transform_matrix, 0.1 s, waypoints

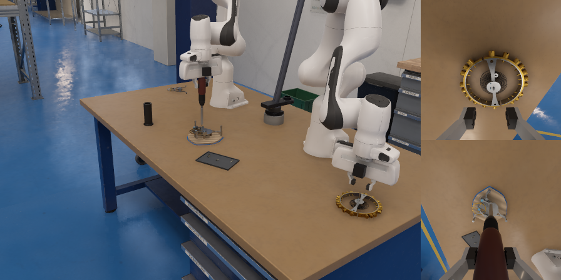R 403 -44 241, 0 6 -100, -100 0 0, 35. L 287 718 84, 0 0 -100, -27 96 0, 40. Camera 1313 1358 713, -52 -76 -40, -83 56 2
right matrix: -0.003 -1.000 -0.002 0.403 -0.998 0.003 0.058 -0.044 -0.058 0.002 -0.998 0.241; gripper: 0.035
left matrix: -0.962 -0.273 0.004 0.287 -0.273 0.962 0.000 0.718 -0.004 -0.001 -1.000 0.084; gripper: 0.040

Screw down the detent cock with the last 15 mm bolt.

right matrix: 0.001 -1.000 -0.005 0.403 -0.998 -0.001 0.059 -0.044 -0.059 0.005 -0.998 0.239; gripper: 0.000
left matrix: -0.962 -0.272 0.004 0.287 -0.272 0.962 0.000 0.718 -0.004 -0.001 -1.000 0.084
